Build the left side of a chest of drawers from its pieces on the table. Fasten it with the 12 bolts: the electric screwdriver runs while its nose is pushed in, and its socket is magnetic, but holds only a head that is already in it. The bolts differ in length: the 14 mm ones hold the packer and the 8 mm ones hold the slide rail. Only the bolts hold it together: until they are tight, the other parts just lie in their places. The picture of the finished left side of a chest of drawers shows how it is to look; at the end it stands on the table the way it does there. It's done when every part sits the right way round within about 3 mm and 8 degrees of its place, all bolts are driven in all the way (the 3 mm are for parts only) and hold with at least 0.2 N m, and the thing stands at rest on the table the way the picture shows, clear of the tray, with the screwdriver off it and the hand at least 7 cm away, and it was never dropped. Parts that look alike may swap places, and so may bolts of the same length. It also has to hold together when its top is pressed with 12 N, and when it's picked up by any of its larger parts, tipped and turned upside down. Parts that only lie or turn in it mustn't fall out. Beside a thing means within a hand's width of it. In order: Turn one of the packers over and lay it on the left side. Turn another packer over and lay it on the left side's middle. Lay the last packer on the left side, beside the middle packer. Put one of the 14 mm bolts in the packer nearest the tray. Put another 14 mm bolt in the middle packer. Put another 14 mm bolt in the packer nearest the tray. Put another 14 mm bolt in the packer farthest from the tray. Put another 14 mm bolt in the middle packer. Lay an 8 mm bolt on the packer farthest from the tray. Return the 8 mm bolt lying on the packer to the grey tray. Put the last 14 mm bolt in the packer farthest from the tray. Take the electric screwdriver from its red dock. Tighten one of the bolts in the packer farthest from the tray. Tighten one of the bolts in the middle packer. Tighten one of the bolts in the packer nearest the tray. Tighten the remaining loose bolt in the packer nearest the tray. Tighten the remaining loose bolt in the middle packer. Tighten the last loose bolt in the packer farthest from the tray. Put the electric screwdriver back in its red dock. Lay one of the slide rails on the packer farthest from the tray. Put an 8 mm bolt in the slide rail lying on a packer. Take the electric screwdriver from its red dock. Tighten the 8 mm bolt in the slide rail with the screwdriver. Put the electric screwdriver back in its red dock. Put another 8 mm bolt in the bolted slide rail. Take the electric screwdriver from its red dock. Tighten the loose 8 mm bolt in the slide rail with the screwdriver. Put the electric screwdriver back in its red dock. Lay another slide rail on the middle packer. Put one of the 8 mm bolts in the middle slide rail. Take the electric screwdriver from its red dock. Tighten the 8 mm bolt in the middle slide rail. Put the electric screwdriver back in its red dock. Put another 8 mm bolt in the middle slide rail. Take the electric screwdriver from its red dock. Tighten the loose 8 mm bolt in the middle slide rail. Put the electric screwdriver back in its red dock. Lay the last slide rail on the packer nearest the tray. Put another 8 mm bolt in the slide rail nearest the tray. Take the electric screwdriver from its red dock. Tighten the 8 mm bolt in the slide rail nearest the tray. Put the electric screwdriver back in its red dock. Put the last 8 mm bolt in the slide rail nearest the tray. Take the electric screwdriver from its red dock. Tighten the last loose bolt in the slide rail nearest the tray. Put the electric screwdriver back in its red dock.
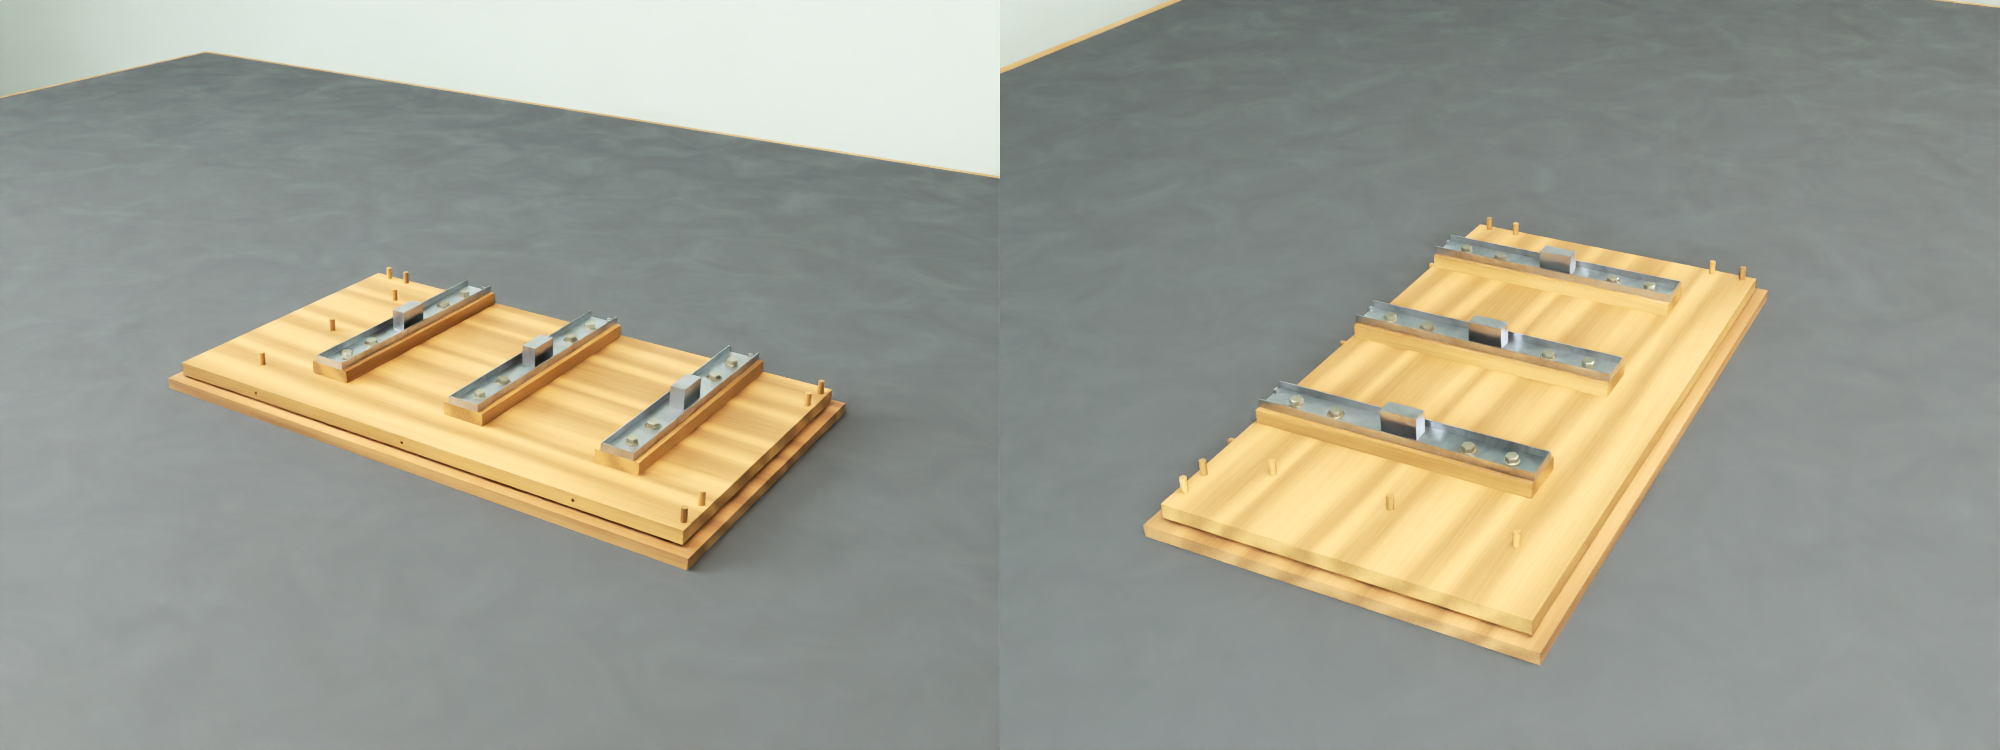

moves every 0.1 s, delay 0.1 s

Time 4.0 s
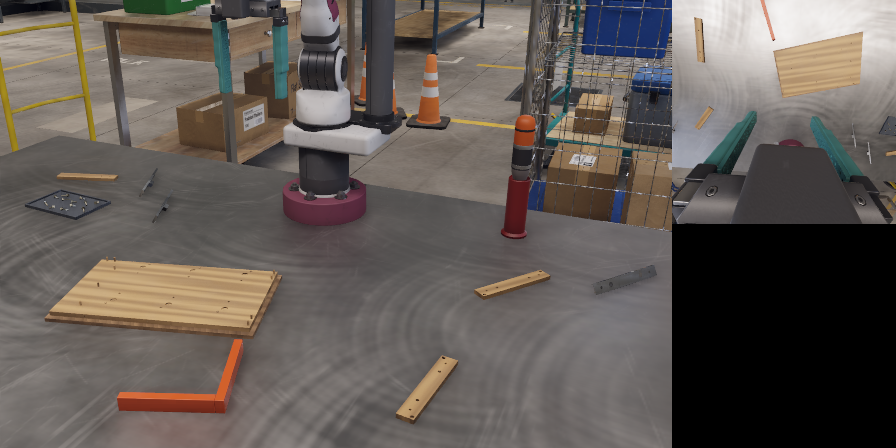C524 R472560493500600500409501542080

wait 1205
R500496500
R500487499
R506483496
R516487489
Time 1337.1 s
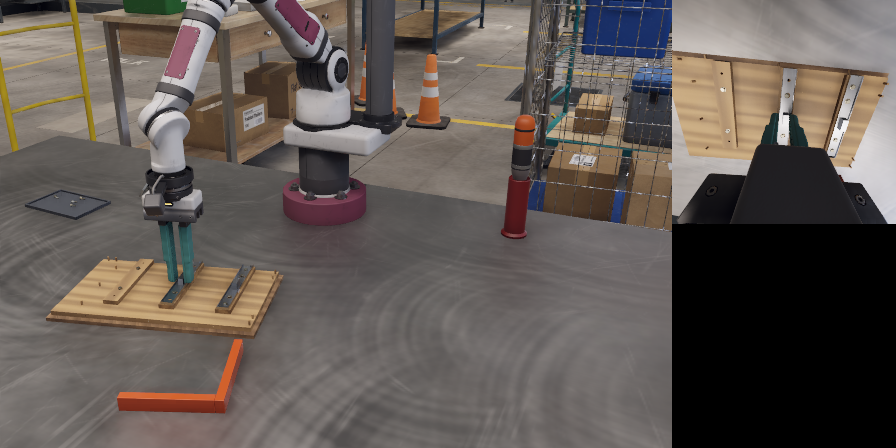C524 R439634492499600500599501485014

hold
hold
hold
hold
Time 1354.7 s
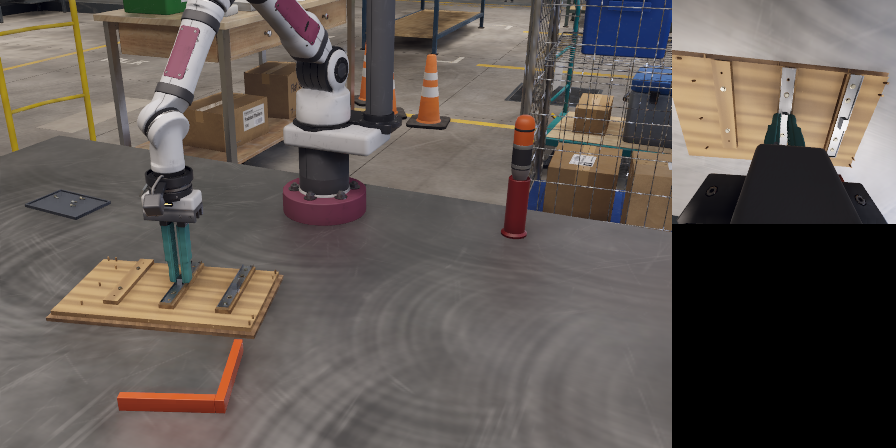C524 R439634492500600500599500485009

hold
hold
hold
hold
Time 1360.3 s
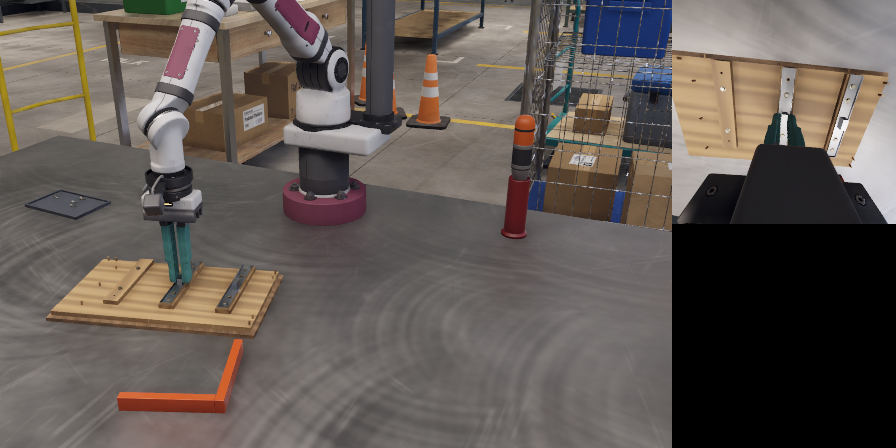C524 R439634492500600500599500485009

hold
hold
hold
hold
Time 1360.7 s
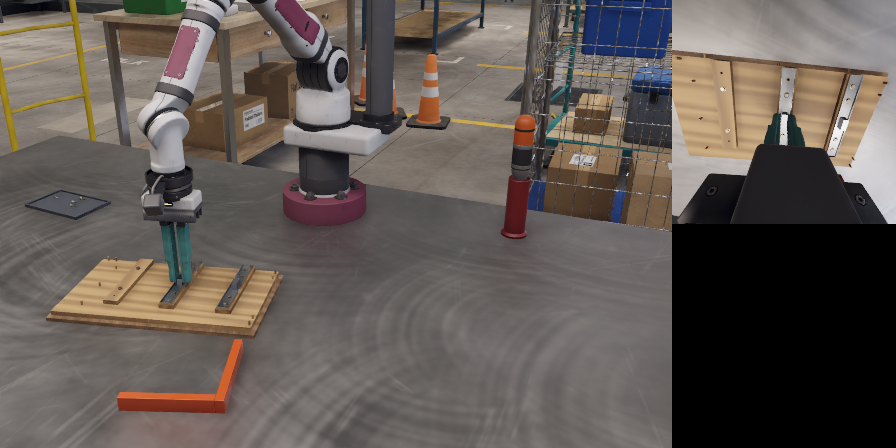C524 R439634492500600500599500485009

hold
hold
hold
hold
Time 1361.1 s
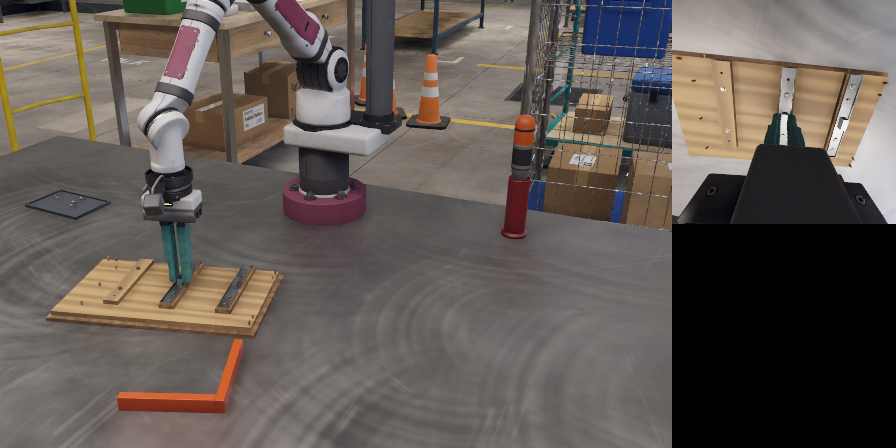C524 R439634492500600500599500485009

hold
hold
hold
hold
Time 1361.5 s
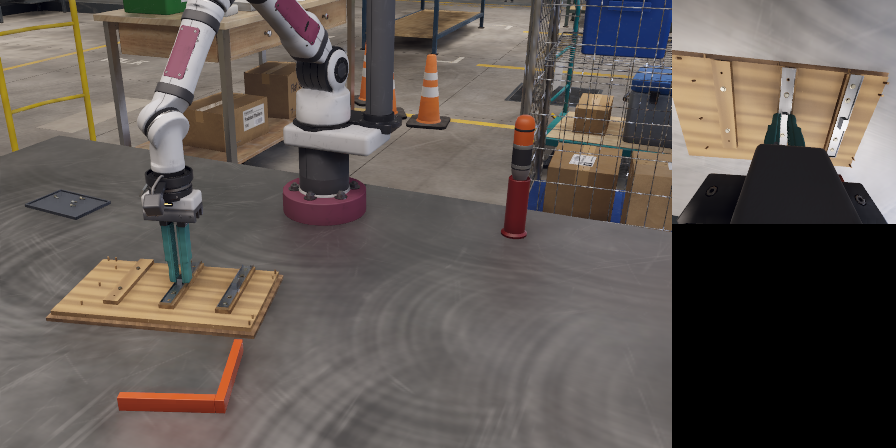C524 R439634492500600500599500485009

hold
hold
hold
hold
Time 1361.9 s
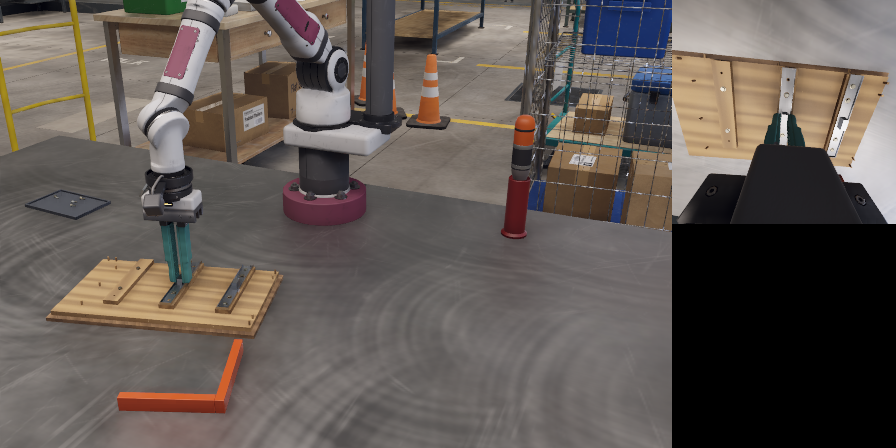C524 R439634492500600500599500485009

R500501500500500500505
hold
hold
hold
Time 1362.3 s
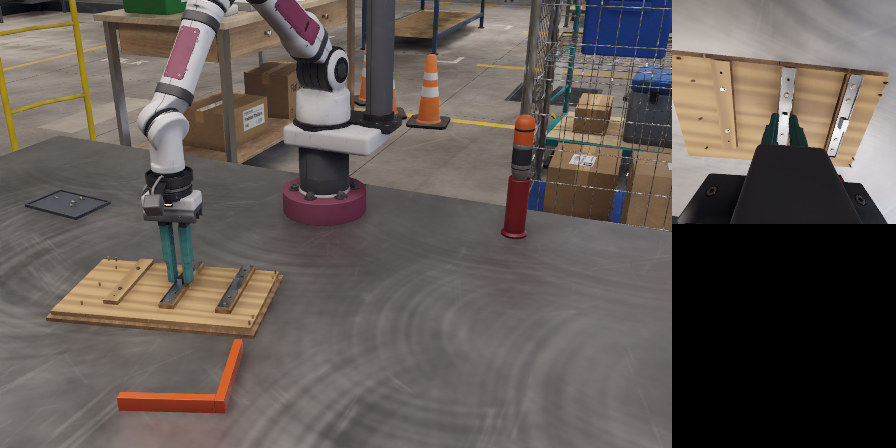C524 R439634492500600500599500485014

hold
R500500500
hold
hold
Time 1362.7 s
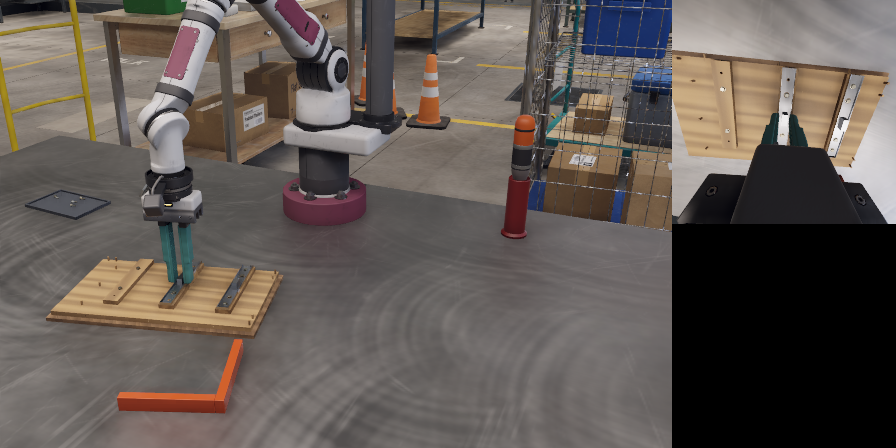C524 R439634492500600500599500485014

hold
hold
hold
hold
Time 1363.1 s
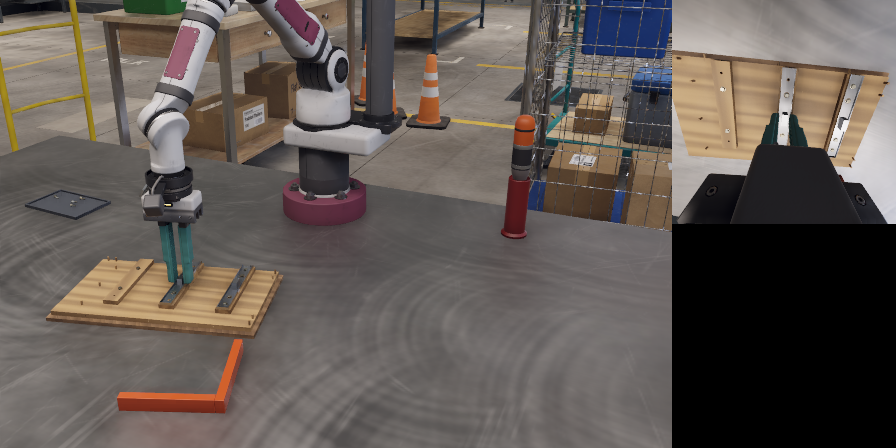C524 R439634492500600500599500485014

hold
hold
hold
hold
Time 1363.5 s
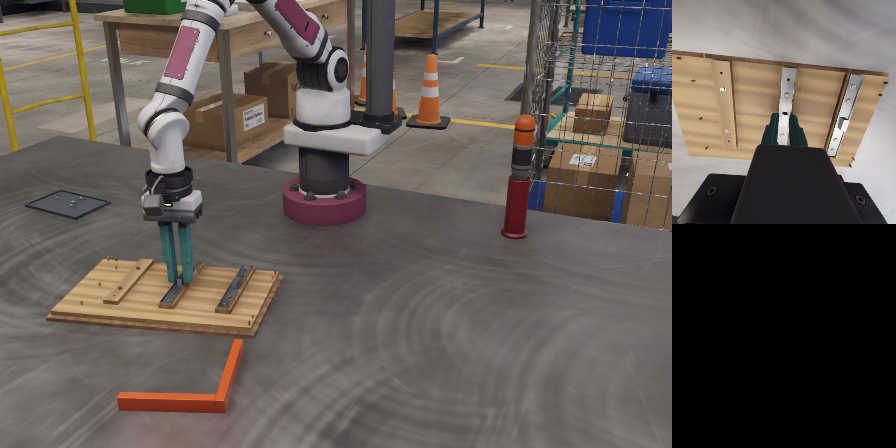C524 R439634492500600500599500485014

hold
hold
hold
hold
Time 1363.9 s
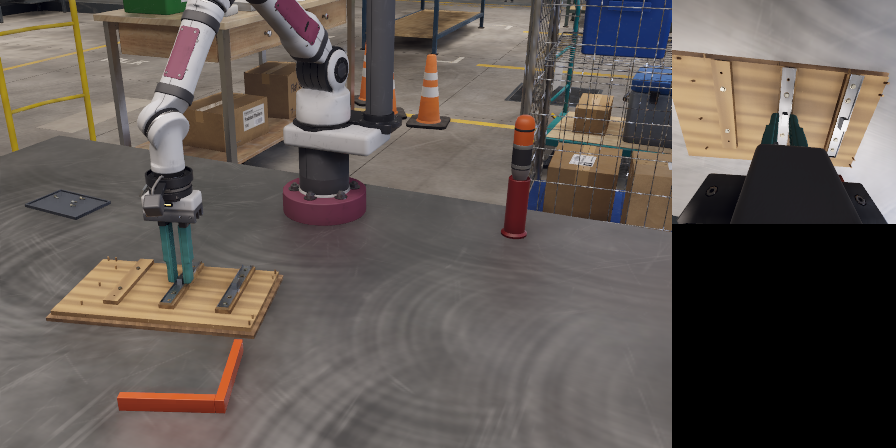C524 R439634492500600500599500485014

hold
hold
hold
hold
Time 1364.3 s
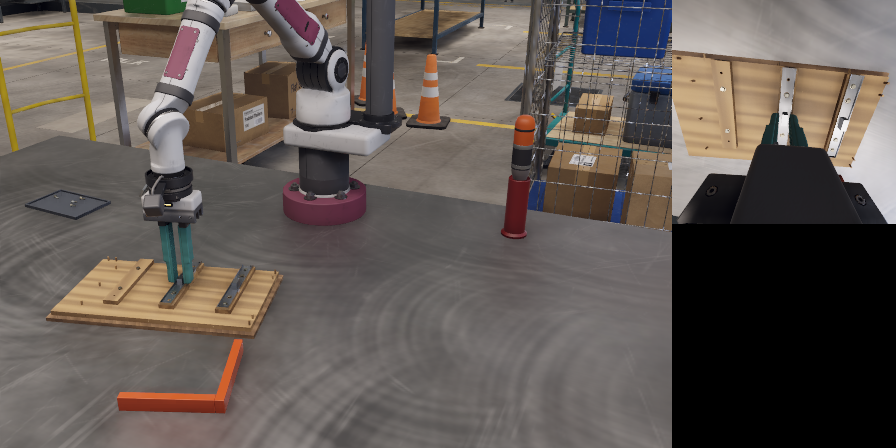C524 R439634492500600500599500485014

hold
hold
hold
hold
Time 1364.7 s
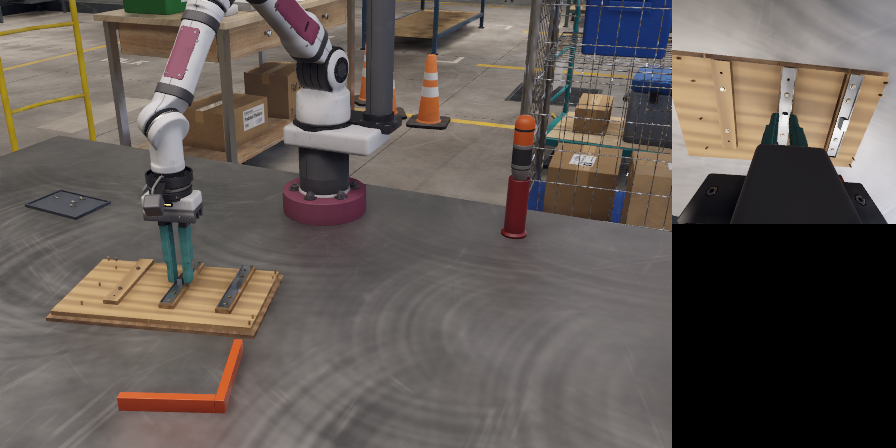C524 R439634492500600500599500485014

hold
hold
hold
hold
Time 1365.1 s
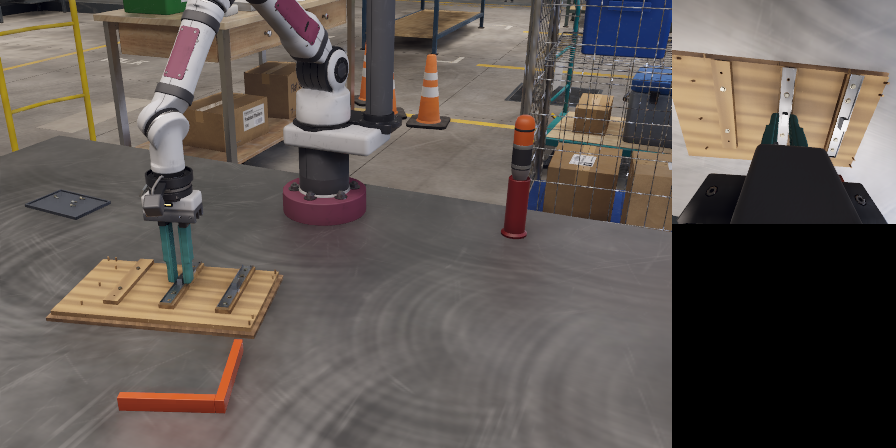C524 R439634492500600500599500485014

hold
hold
hold
hold
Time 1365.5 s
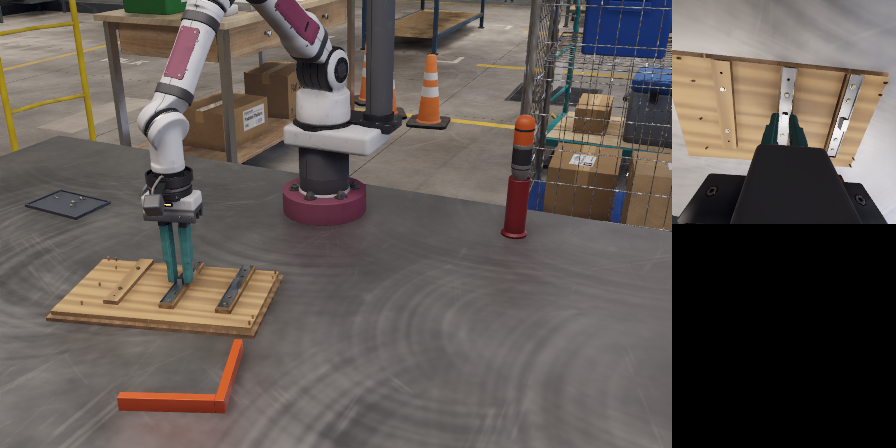C524 R439634492500600500599500485014

hold
hold
hold
hold
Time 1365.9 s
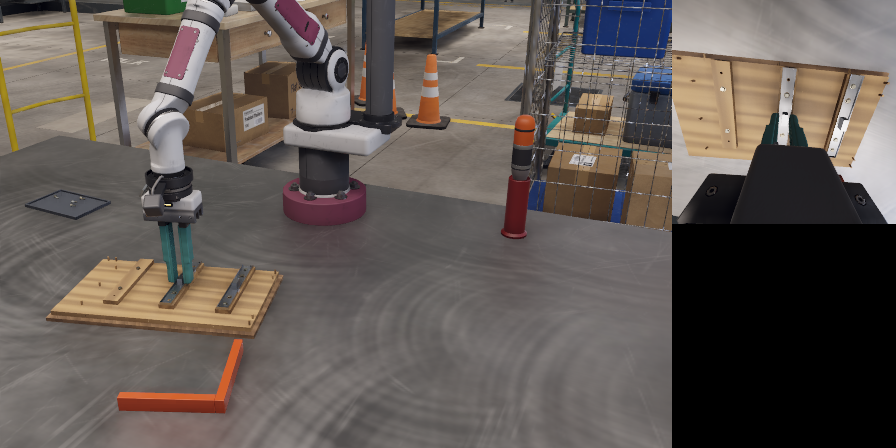C524 R439634492500600500599500485014

hold
hold
hold
hold
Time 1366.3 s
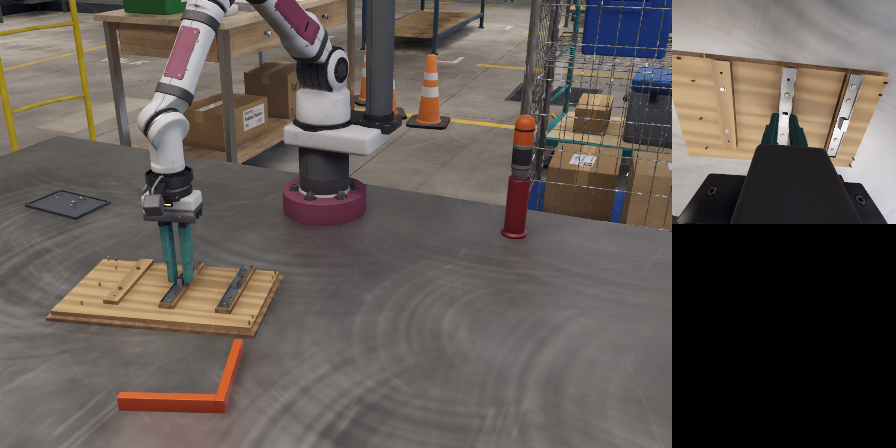C524 R439634492500600500599500485014

hold
hold
hold
hold
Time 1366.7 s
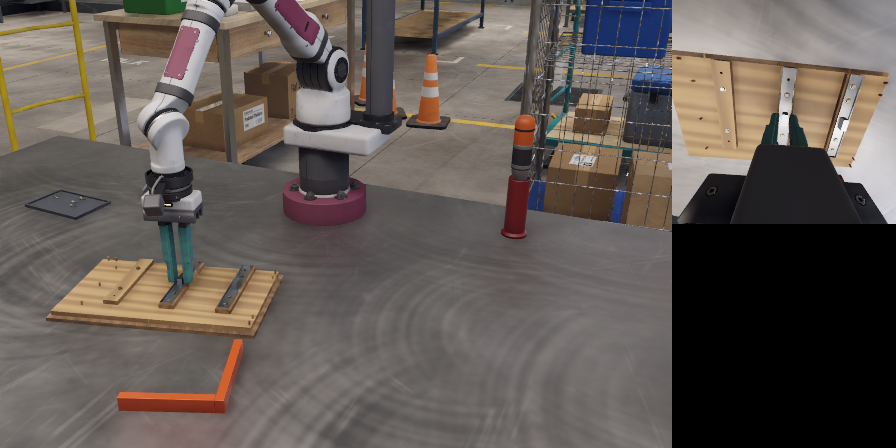C524 R439634492500600500599500485014

hold
hold
hold
hold
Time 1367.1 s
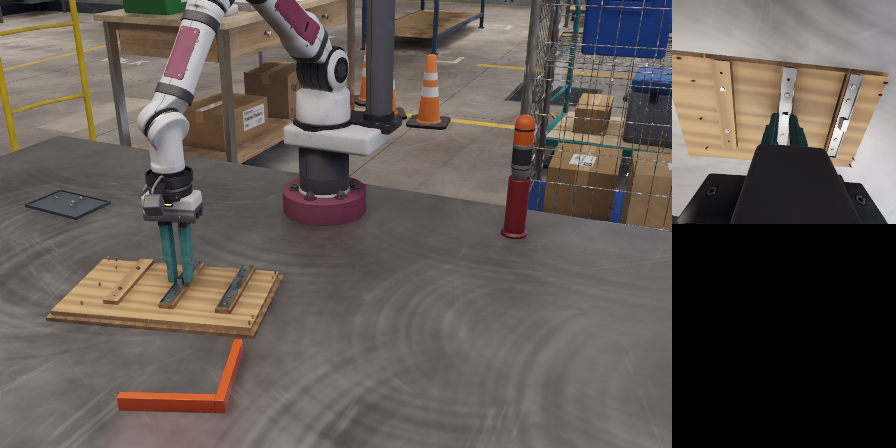C524 R439634492500600500599500485014

hold
hold
hold
hold
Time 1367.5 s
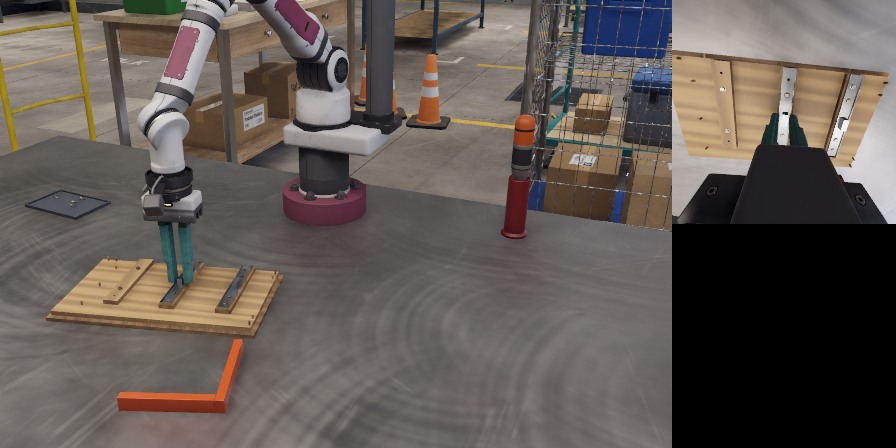C524 R439634492500600500599500485014

hold
hold
hold
hold
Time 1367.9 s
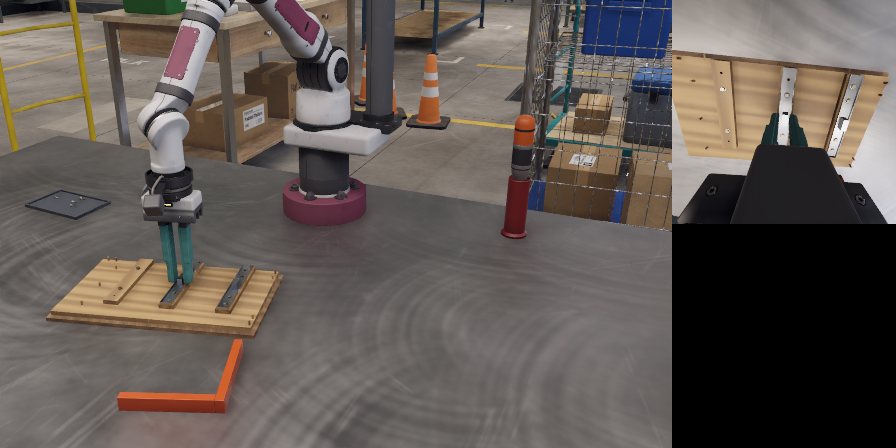C524 R439634492500600500599500485014

R500493500
R499484500500500500496
R494474506500493500500
R487467514500483501500
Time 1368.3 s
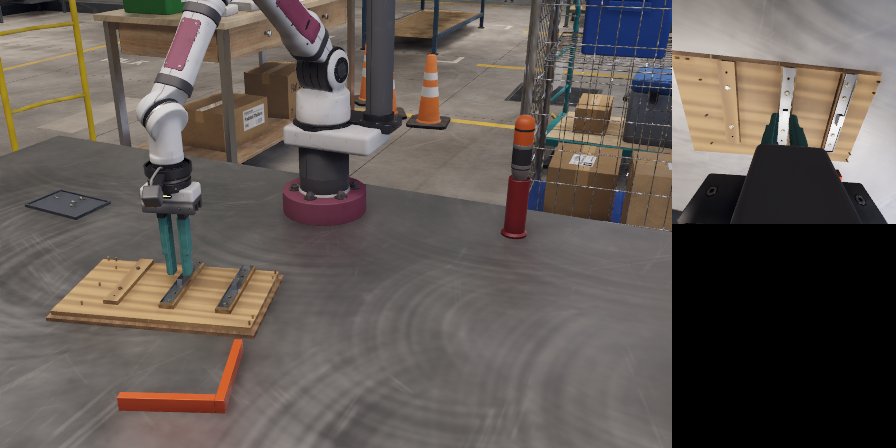C524 R438628493500600500599500489009

R479471525500474501500
R472480536501467501500
R467488541501462501500
R465493541502459501500
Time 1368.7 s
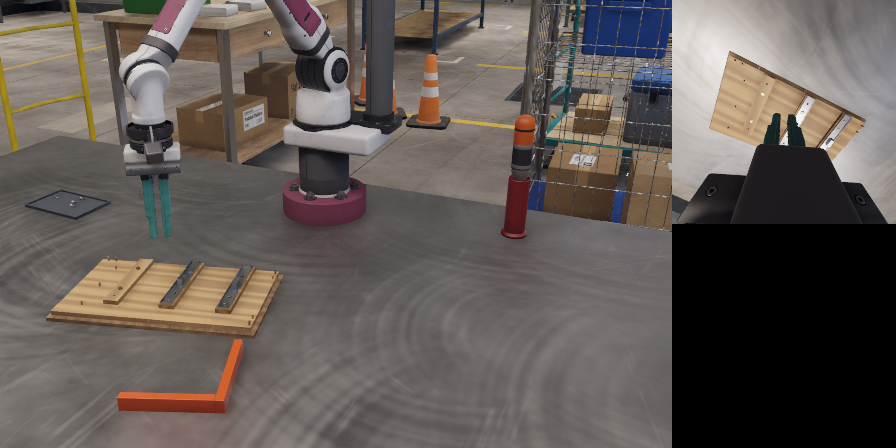C524 R427618506498600498594502534009

R464496541502457502500
R464498540502456502500
R466500539503456502500
R467501538503456502500
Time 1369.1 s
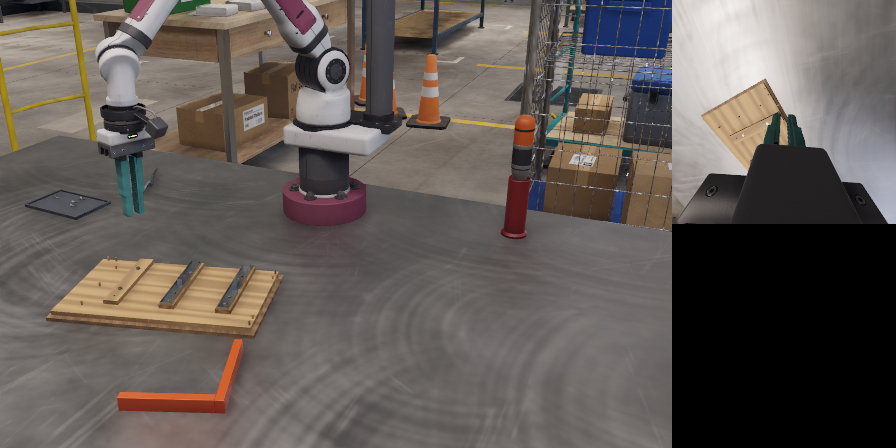C524 R412617523497600498554503584009

R468501537503456502500
R468501535503455503500
R469501534503455503500
R471502534504456502500
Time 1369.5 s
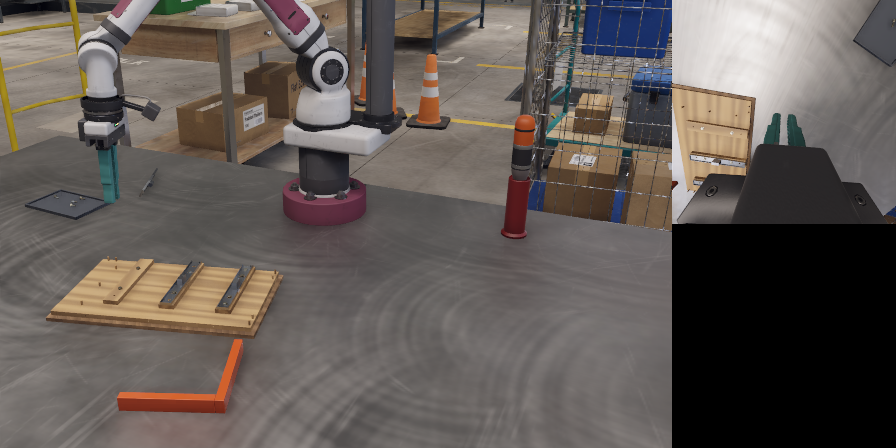C524 R399617538495600498491501600009

R471502535504456502500
R471502537504456503500
R470501537504456503500
R469501535504455502500
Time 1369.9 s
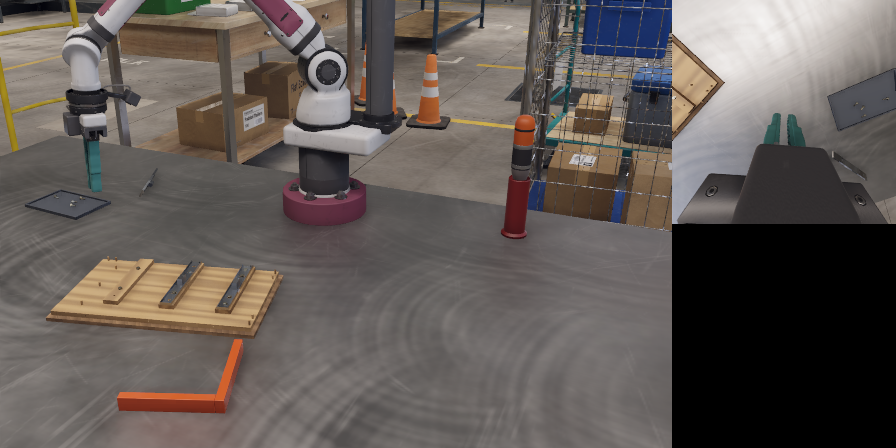C524 R385618555493600499427496568009

R468501535504455502500
R469501537505456503500
R469502538505456503500
R468503538505456502500
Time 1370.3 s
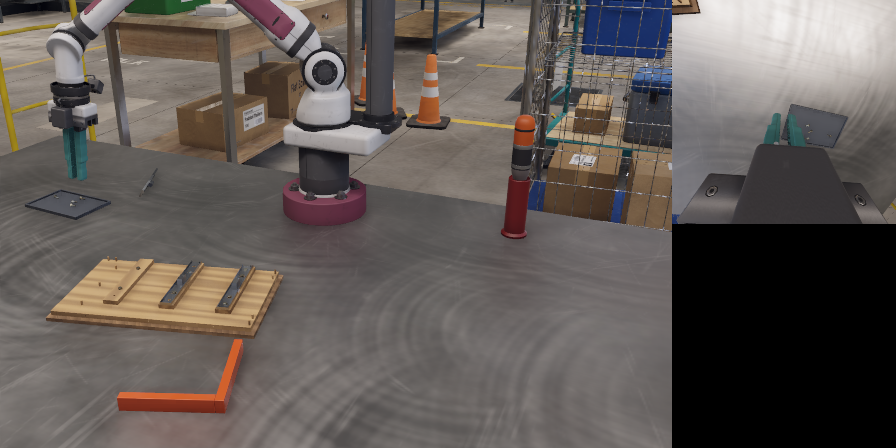C524 R373618568491600499402492516009

R466505538505456502500
R465508538505457503500
R464512540505460503500
R464516540504463503500
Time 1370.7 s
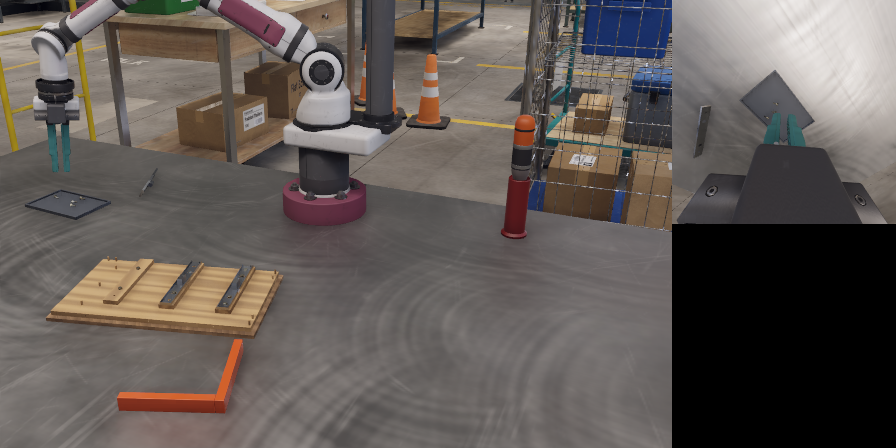C524 R357622587490599499415491449009

R471524533504469503500
R480532523504477502500
R489530512502486502500
R496522505
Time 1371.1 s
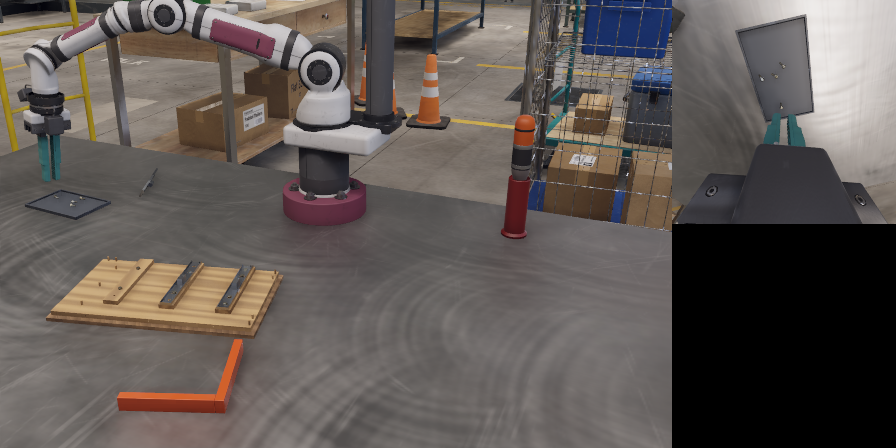C524 R350632595489599499433492426009

R499514502
R499508501
hold
R499501500
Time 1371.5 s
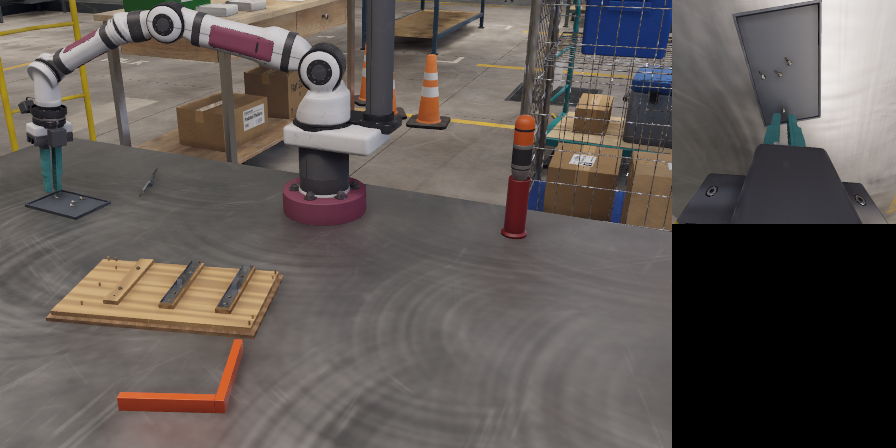C524 R350636596488599499433491426009

hold
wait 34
R500500500501499499500
R500501501503497497500
R500502501505495496500
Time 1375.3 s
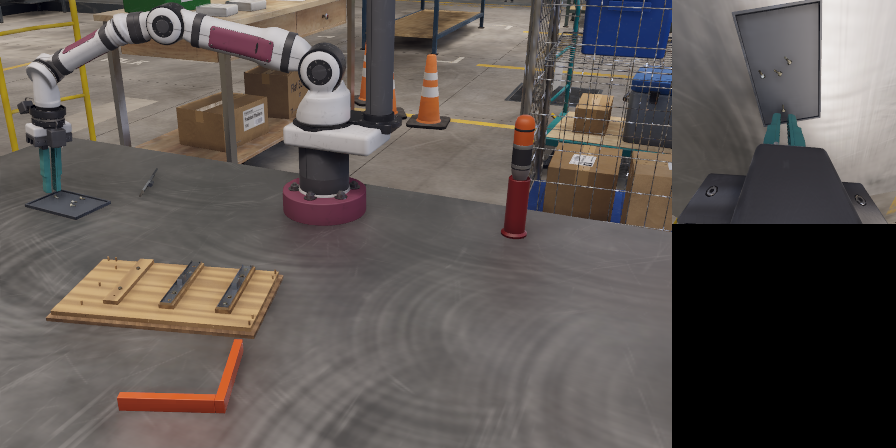C524 R350637596490599501435494424009

R500502500505495497500
R500502500503497498500
R499502500
R500503499
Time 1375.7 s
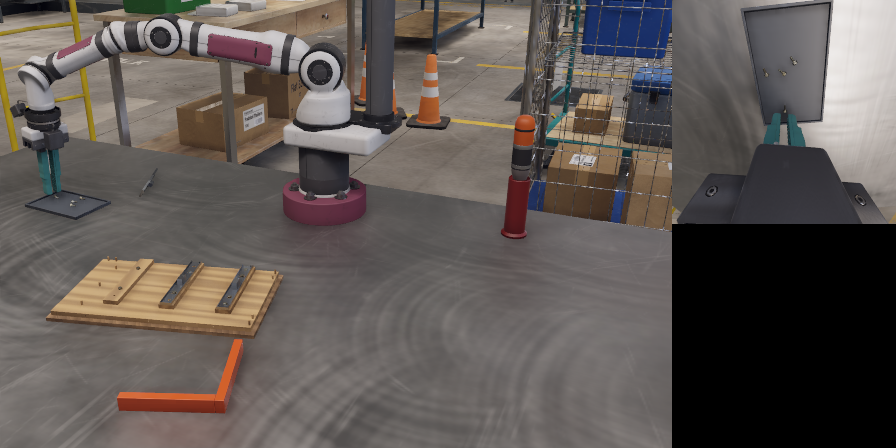C524 R349638596493600505438500421009

R500503500
R500503500
R500503500
R500503500
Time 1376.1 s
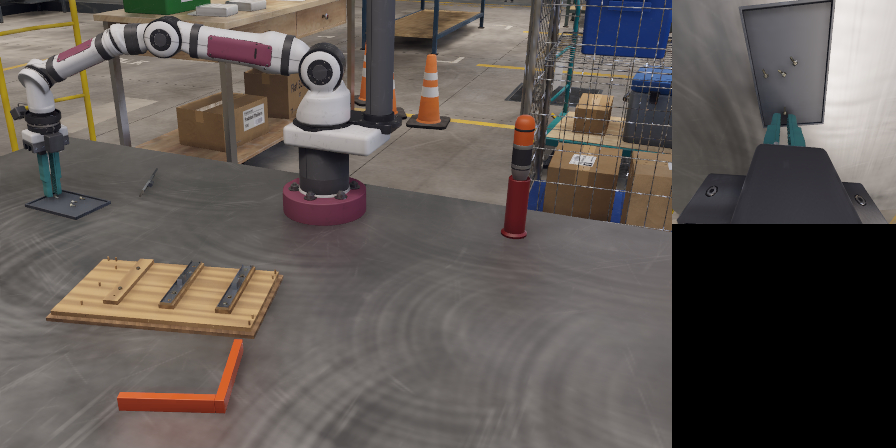C524 R350639596493600505438500421009

R499502500
R499502500
hold
hold
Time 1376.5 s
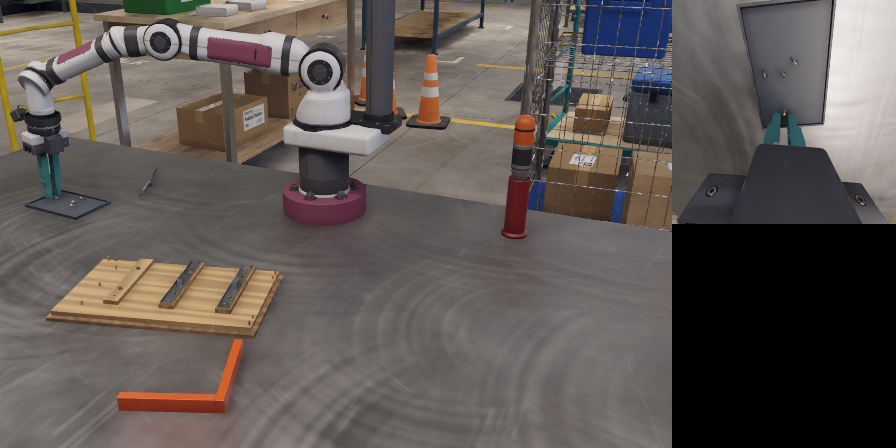C524 R349640596493600505438500421009

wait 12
R500500500500500500497
hold
R500499500
hold
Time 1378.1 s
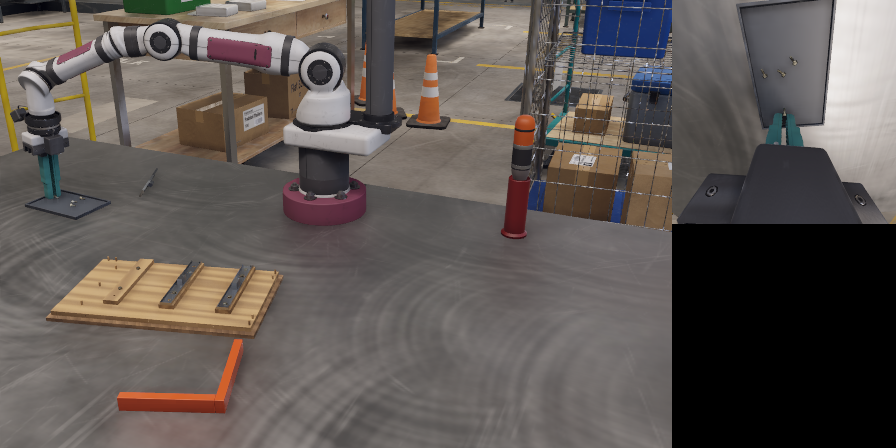C524 R349639596493600505438500421005

hold
R500500500500500500497
hold
hold
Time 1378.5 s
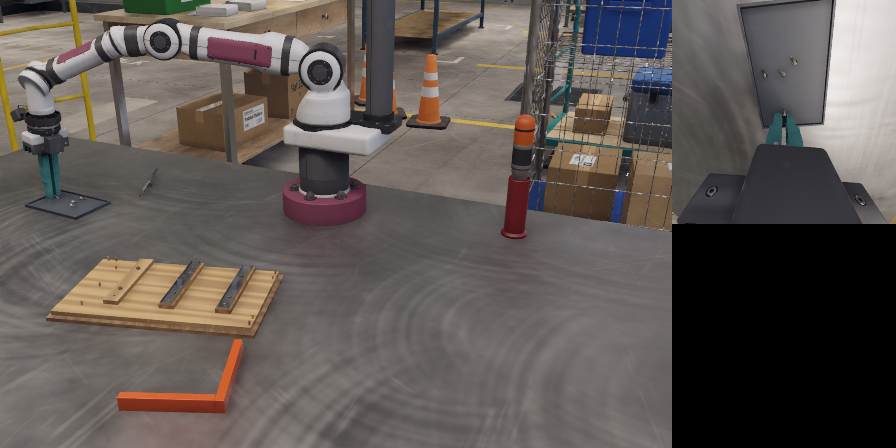C524 R349639596493600505438500421005

R500500500500500500507
hold
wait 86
R500499499500500500504
R500492499
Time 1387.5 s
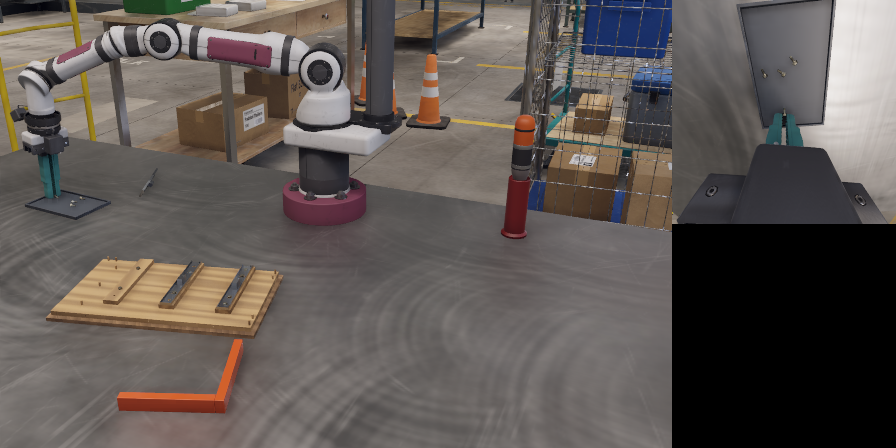C524 R349639596493600505438500421005

R501483498500500499500
R507474493498506497500
R515469487496514495500
R525471478494522492500
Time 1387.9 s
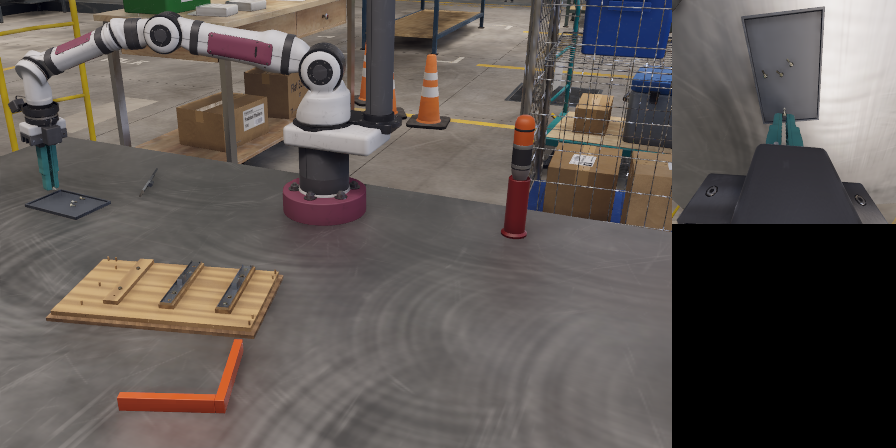C524 R351631593495600504434499425005

R533477469493527488500
R538484464493531485500
R540489461494534484500
R542492461496536481500
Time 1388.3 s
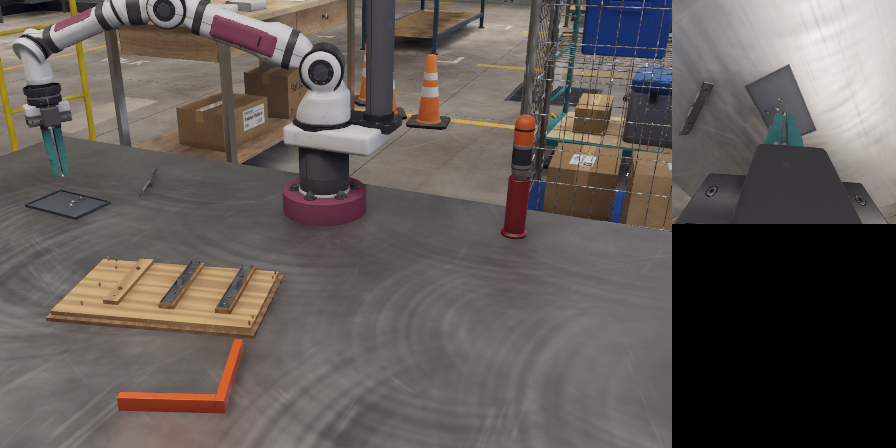C524 R365622580510599493409507458005

R542495461497537479500
R541496463499537478500
R540496464500536477500
R538497464502536475500
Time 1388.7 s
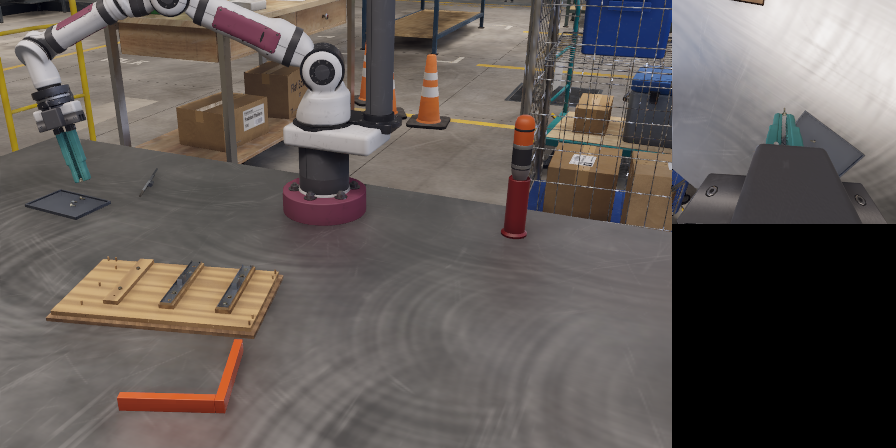C524 R382620564531593479406533510005

R537498464504534473500
R537497464507532472500
R536495464508531472500
R535494465510530471500
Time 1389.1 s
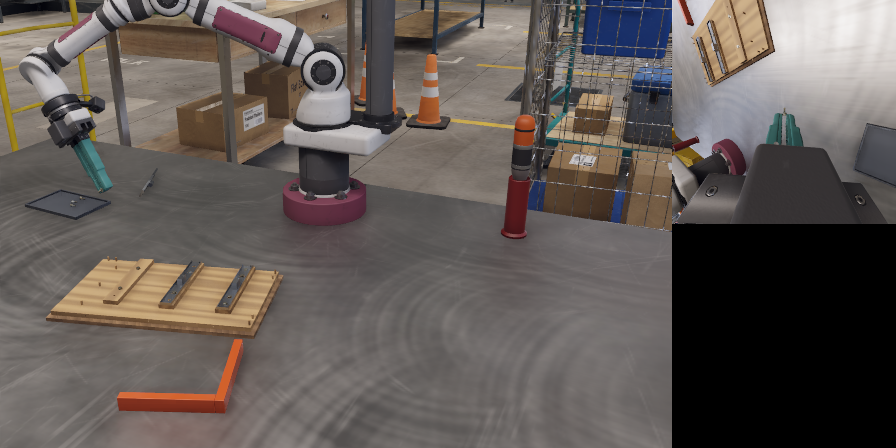C524 R398618548550579466441560553005

R535494467511529469500
R536495467513527468500
R537495465514524468500
R537496464515522467500
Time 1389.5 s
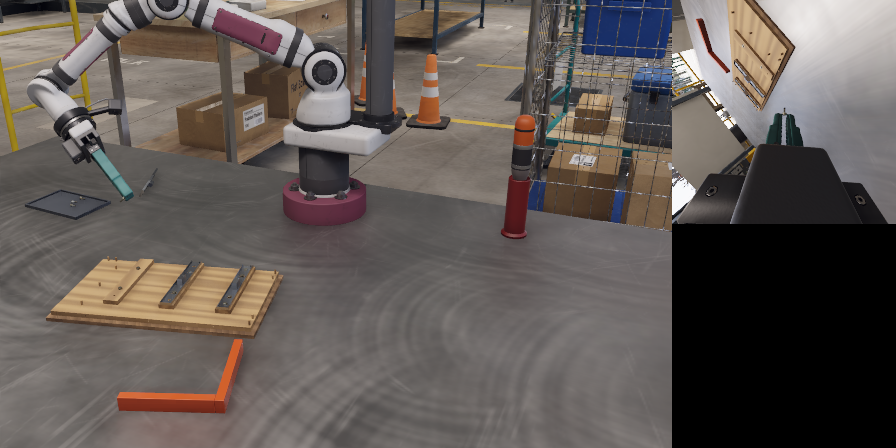C524 R413616534565561455497562578005

R536497463516520466500
R536498464517518467500
R537501465517515468500
R537506465516512470500
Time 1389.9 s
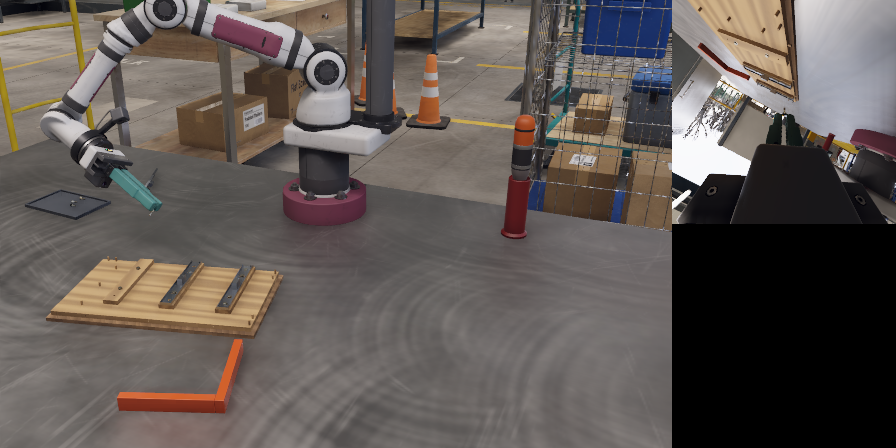C524 R428615518576539447543531585005

R535513466515510472500
R526522474512507478500
R516528484508505485500
R508524493504503493500
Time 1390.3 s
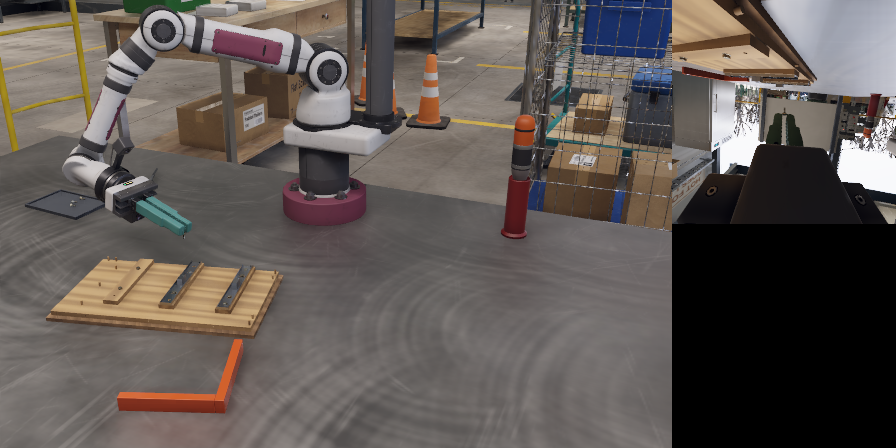C524 R441622506580521444558496582005

R503517498
R500510500
R499506500
hold
